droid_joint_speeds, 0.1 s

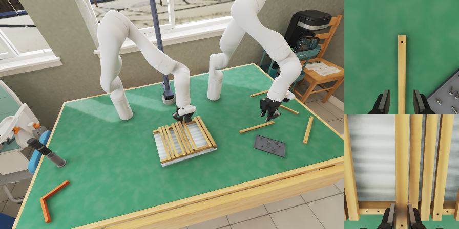R joints 35 38 -30 102 -159 -47 -70, 306 36 95, -5 0 -100, 8 -100 0, 15. L joints 8 34 47 117 -36 44 -33, 410 489 95, 0 0 -100, 100 6 0, 32. Camera 908 -95 795, -69 8 -72, 21 97 -10

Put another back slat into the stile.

[0.03, 0.04, 0.03, 0.04, 0.03, 0.08, -0.04, 1.00, 0.02, 0.13, -0.17, 0.13, -0.22, -0.24, 0.05, 0.62]
